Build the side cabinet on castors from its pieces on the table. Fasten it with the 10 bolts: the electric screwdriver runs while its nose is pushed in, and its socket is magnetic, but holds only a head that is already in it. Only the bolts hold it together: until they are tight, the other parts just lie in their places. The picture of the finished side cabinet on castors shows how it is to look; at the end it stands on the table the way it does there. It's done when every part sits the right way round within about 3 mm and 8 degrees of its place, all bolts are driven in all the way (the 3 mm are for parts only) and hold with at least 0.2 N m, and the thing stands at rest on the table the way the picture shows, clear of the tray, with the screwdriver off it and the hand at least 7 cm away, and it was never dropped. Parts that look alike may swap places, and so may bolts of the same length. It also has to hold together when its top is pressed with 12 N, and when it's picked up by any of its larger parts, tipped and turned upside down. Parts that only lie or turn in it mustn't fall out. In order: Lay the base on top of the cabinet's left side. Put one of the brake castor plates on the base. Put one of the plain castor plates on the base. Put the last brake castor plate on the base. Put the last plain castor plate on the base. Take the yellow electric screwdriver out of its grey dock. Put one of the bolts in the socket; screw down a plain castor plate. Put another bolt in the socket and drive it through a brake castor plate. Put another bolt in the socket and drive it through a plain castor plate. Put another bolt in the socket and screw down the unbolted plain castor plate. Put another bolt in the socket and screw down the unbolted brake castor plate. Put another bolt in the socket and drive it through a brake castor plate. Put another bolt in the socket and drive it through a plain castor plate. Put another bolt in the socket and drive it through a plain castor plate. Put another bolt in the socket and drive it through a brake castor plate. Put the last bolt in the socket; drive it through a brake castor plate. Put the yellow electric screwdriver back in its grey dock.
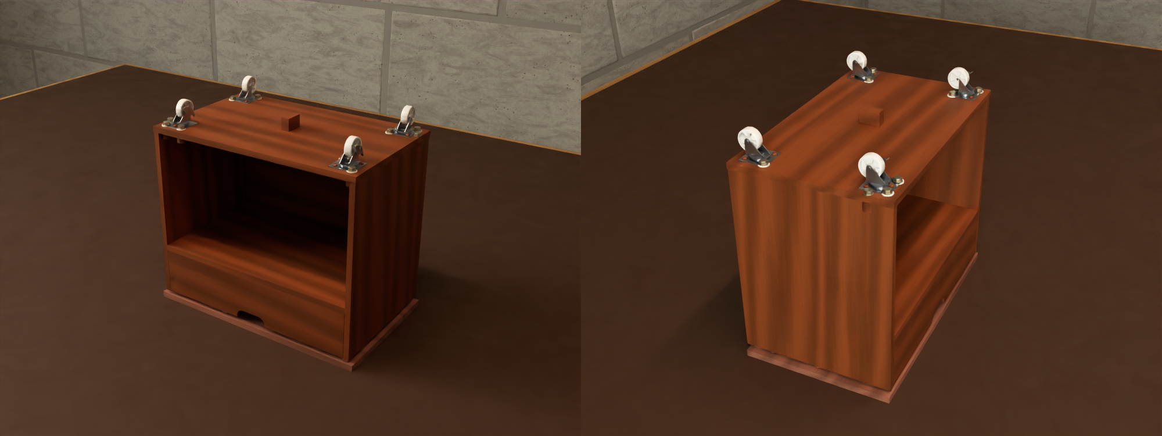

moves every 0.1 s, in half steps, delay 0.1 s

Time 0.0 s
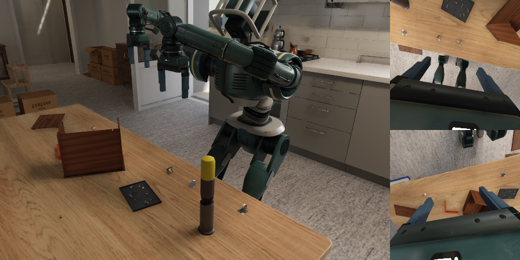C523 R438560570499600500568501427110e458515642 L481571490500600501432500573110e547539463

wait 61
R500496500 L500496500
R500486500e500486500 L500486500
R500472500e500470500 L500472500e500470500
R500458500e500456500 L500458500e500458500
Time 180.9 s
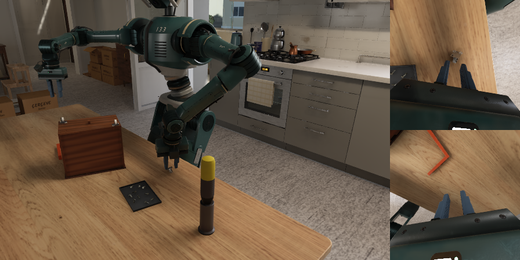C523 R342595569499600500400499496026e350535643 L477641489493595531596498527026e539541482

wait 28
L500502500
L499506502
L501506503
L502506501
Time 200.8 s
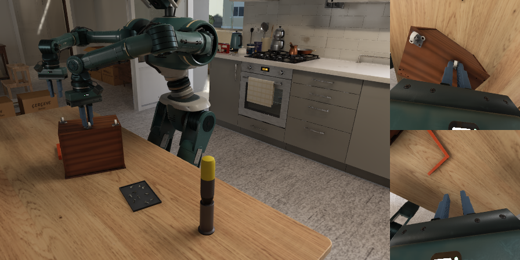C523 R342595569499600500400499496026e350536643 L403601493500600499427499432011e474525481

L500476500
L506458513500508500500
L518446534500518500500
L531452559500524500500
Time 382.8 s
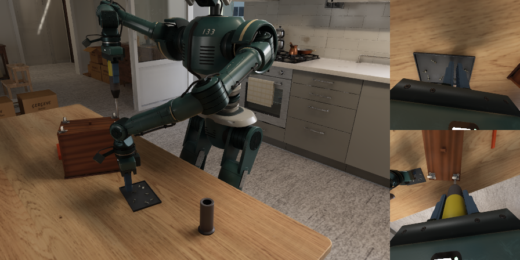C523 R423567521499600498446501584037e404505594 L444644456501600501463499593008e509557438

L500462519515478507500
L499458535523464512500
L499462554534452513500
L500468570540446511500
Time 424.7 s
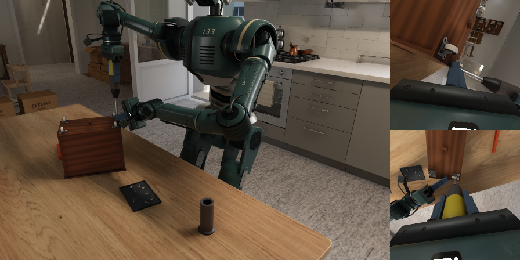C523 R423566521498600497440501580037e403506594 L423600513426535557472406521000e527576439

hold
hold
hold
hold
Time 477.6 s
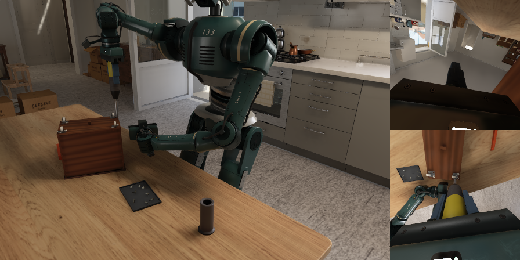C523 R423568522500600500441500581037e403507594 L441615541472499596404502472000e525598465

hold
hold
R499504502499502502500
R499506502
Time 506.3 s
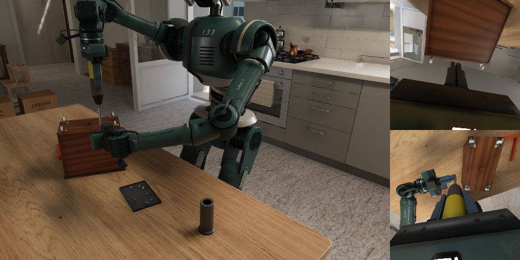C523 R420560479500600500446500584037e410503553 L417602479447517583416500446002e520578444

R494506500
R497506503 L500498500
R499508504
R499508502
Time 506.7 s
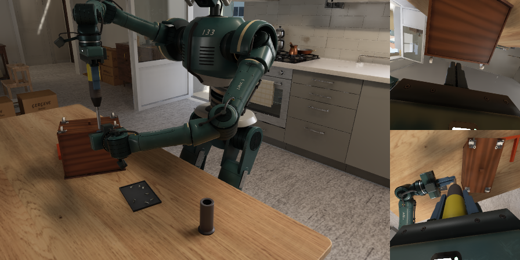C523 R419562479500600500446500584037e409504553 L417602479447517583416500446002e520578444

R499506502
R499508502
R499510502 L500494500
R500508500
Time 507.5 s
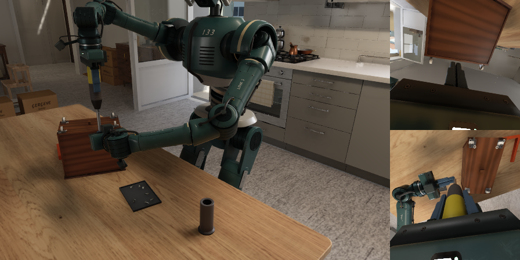C523 R419565479500600500446500584037e409505553 L417603479447518583416500446002e519578444

R502510501
R502510501
R500496500 L500498500500500500500
hold
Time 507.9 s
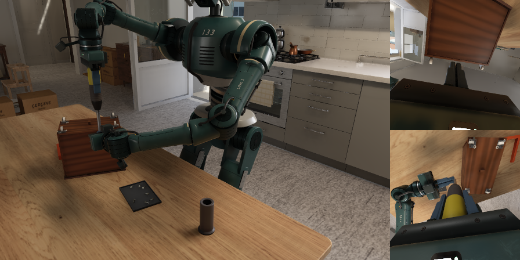C523 R418565479499600500446499584037e409505553 L417603479447518583416500446001e519578444

hold
hold
hold
hold
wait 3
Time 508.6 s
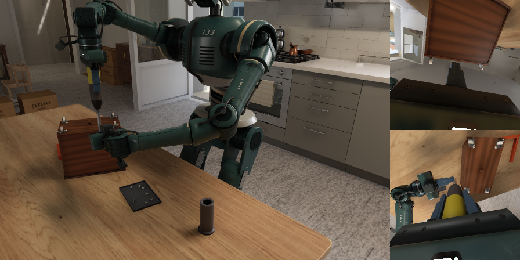C523 R418565479500600501446499584037e409505553 L417603479447519583416500446000e519577444

hold
hold
hold
hold
hold
hold
hold
L499498502
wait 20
R503500499 L501498503502500501514
L501498503502500501512
hold
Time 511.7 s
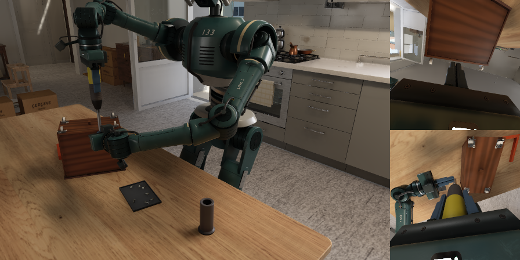C523 R419565479500600501446499584037e409505553 L417603479447519583416501446006e519578444

R499500497496500501500
R499496497 L500498500
R500488500 L502498494
R500480500 L506500489
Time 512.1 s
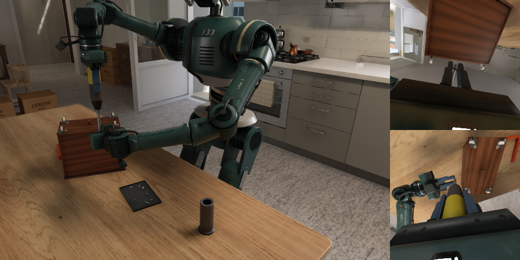C523 R419565479500600499446500584037e409505554 L417602479447518583416501446012e519578444

R497478501 L508500488
R497482501
L503502497
hold
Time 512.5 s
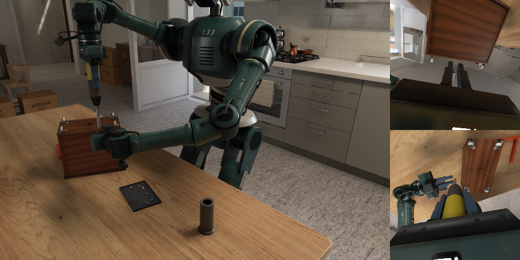C523 R418561479500600499446500584037e409504554 L418602478447518583416501446012e520577443

R502496501
hold
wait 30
R500494500 L501498498498500499497
R502482501 L508496488497500501505
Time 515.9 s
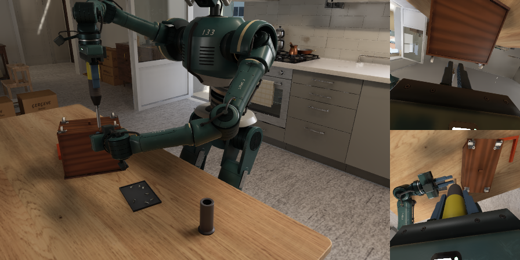C523 R418561479500600500446500584037e409503554 L419602477447518583416501446012e520578443

R497468501 L516496478492502504500
R484452503 L522502472475506511500
R463444509 L527510471458512520500
R434456514 L534522469443518525500
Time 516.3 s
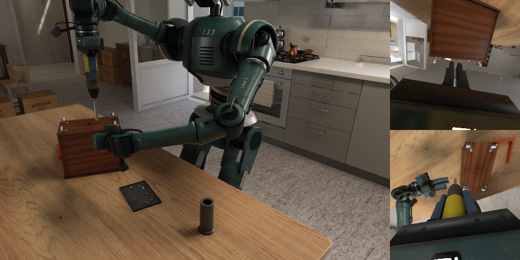C523 R416553480500600500446500584037e410501555 L422602472448526581415488449007e523576440

R412478517 L538532468436524527500
R403496520 L539540473434530527500
R404506521 L539542479435534525500
R417522521 L542544482438538522500
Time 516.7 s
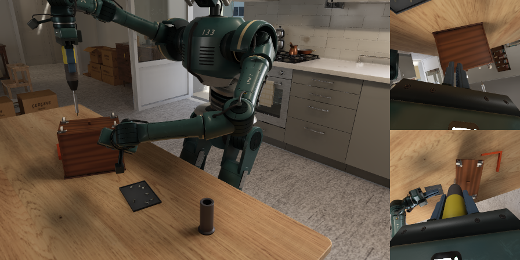C523 R397550484500600500446500584037e408502557 L430610466455553572414453481007e529571434

R435534518 L542544482439540518500
R467534510 L541546484442544516500
R493528502 L540544482443550513500
R503518499 L542544482444552509500
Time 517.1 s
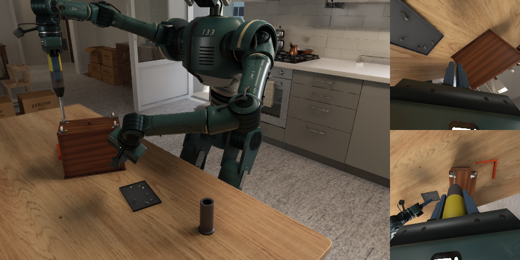C523 R385557487500600500446500584037e406507559 L439620462466577554424444533007e532566431

R503512499 L540544482448554506500
L539546484451558501500
R500500500 L537546485452560499500
L534548486456560494500e474484502
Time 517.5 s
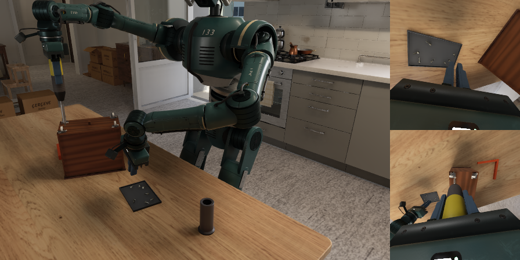C523 R386560487500600500446500584037e405509559 L448630458482593532451464579007e531563429

L529548489459560491500
R502496501 L523544489464556488500
L516540491470548488500
L508530494482530492500
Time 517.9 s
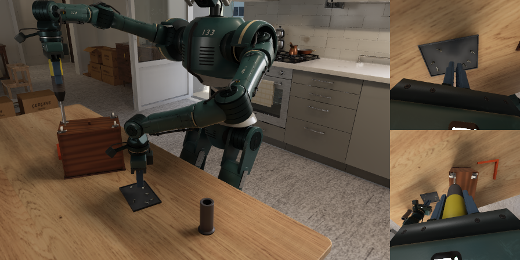C523 R386560487500600500446500584037e405509559 L454640455498600507490492599007e525561431

L503520499491514495500
L503510499
L502504501
L500500500500500500500
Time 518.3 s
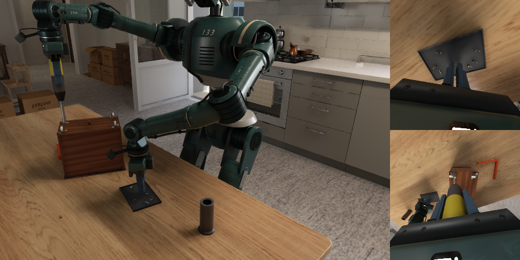C523 R386560487500600500446500584037e405509559 L455644455501600501500499600007e521561433

hold
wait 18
R500500500
R498506499
R498508499
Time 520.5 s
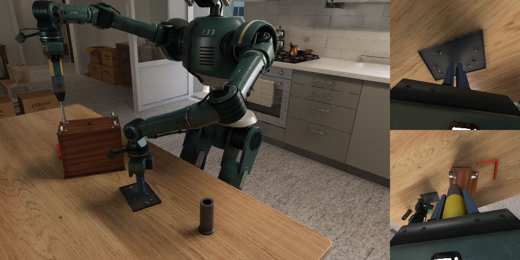C523 R386560486500600500446500584037e405509559 L455644455501600501500499600007e521561433

R500506500
R502506501
R502506501
R500504500
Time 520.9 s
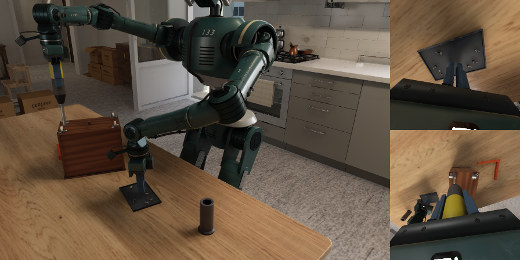C523 R386562486500600500446500584037e405510559 L455644455501600501500499600007e521561433

hold
R500498500
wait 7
R502500501
R502502501
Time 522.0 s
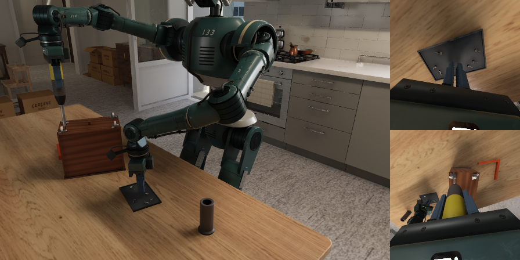C523 R385563486500600500446500584037e405510559 L455644455501600501500499600007e521561433

R500504500
R501502498
R501502498
R500502500
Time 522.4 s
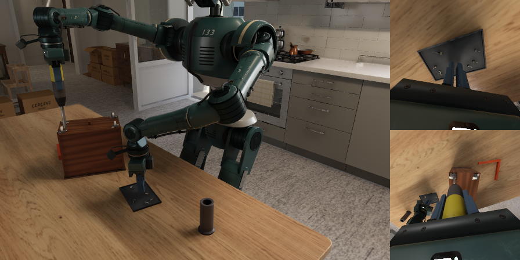C523 R386565486500600500446500584037e405511559 L455644455501600501500499600007e521561433

R500502500
R500502500
R500504500
R500504500
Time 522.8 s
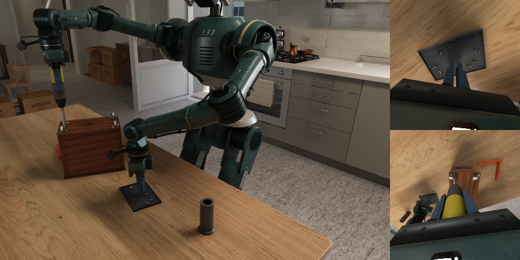C523 R385566486500600500446500584037e404511559 L455644455501600501500499600007e521561433

R500498500
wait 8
R497498501
hold
hold
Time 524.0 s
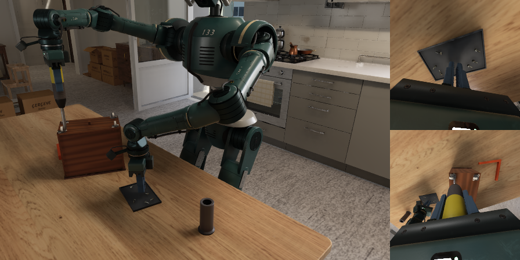C523 R385566486500600500446500584037e404511559 L455644455501600501500499600007e521561433

R500500500
R502500501
R503498503
R501498503
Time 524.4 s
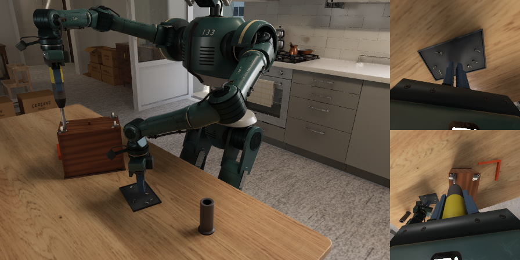C523 R385566486499600500446500584037e404511559 L455644455501600501500499600007e521561433

R497498501
hold
hold
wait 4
R500500500
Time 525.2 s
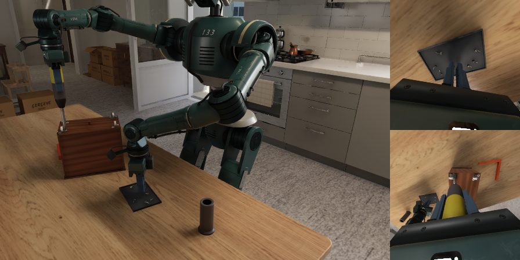C523 R385566487500600499446501584037e404512560 L455644455501600501500499600007e521561433

R500504500
R499508502
R497510501
R497510501
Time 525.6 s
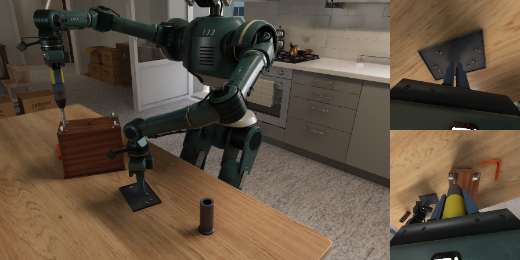C523 R385566487500600499446501584037e404512560 L455644455501600501500499600007e521561433

hold
R498508499500502500500
hold
hold
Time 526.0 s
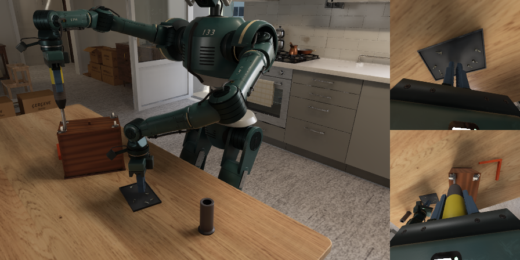C523 R385567487501600499447501585037e404512560 L455644455501600501500499600007e521561433

R500508500
hold
hold
R498508499500502500500
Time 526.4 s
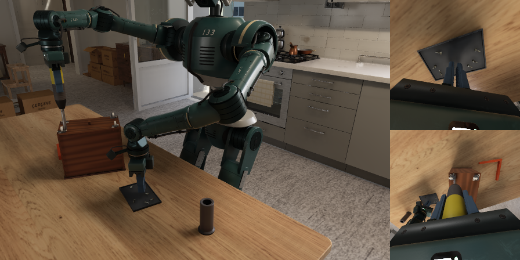C523 R385567487500600499447501585037e404512560 L455644455501600501500499600007e521561433

hold
hold
R500508500
hold
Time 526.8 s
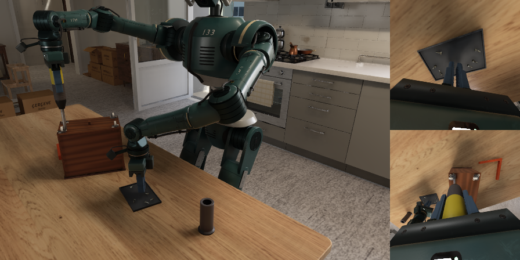C523 R385567487500600499448501585037e404512559 L455644455501600501500499600007e521561433

R499508502
hold
R498508499502502501500
hold
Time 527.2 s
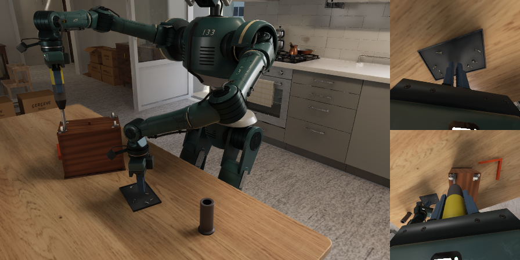C523 R385567487500600499448501585037e404512560 L455644455501600501500499600007e521561433

hold
R499508502
hold
R497508501
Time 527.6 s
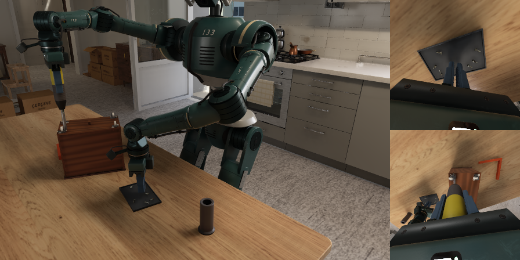C523 R385567486500600499448501586037e404512559 L455644455501600501500499600007e521561433

R497510501500502500500
hold
hold
hold
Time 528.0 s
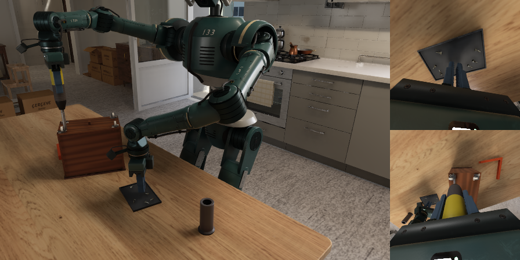C523 R385568487500600499449501586037e404512560 L455644455501600501500499600007e521561433

hold
hold
hold
R500508500501502503500
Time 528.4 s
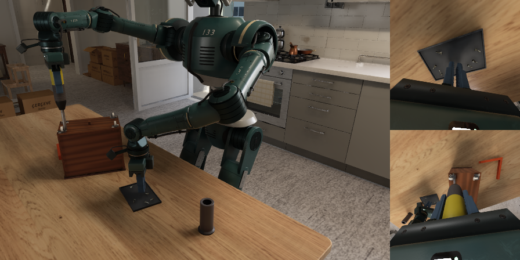C523 R385568487500600499449501586037e404512560 L455644455501600501500499600007e521561433

hold
hold
R497508501500500500500
hold
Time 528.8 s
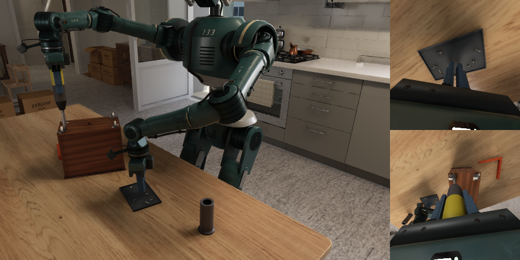C523 R385568486500600499450501586037e404512559 L455644455501600501500499600007e521561433

hold
hold
R498510499502502501500
hold
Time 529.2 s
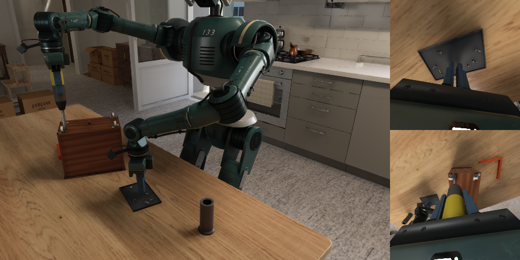C523 R385568487500600499450501587037e404512560 L455644455501600501500499600007e521561433

R499508502
R499508502
R497508501500502500500
hold
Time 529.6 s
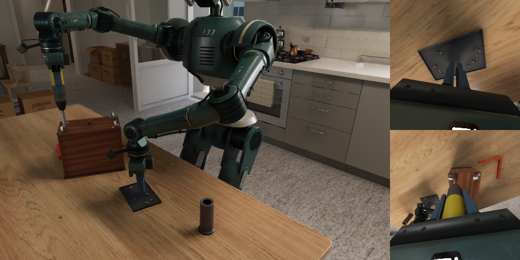C523 R385568486500600499451501587037e404512559 L455644455501600501500499600007e521561433

hold
hold
R499510502
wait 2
R498508499502502501500
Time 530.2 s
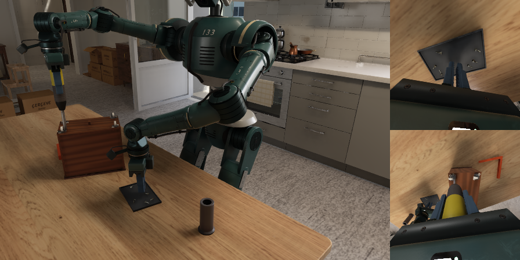C523 R385568487500600499451501587037e404513560 L455644455501600501500499600007e521561433

hold
hold
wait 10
R499508502
hold
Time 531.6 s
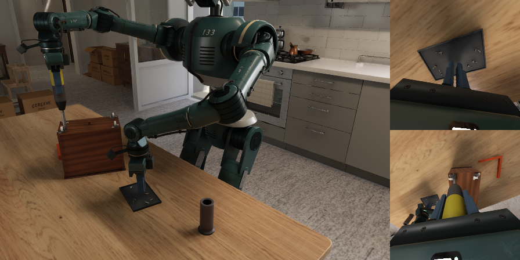C523 R385568486500600500452500588037e404513559 L455644455501600501500499600007e521561433

hold
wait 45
R497506501 L504502499
R496500501 L511506499
R497496501499498502500 L511510497
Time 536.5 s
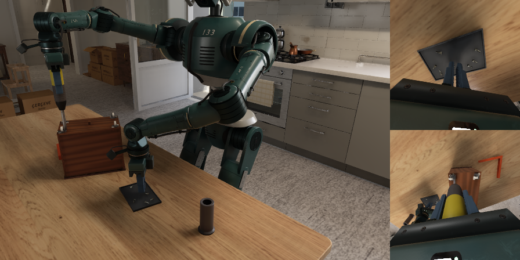C523 R385568486500600499452501588037e404512559 L455644455501600501500499600007e521561433

R499498502499494502500 L507514498
R498498499499492502500 L503514499
R498494499 L500510500
R500490500 L499508502
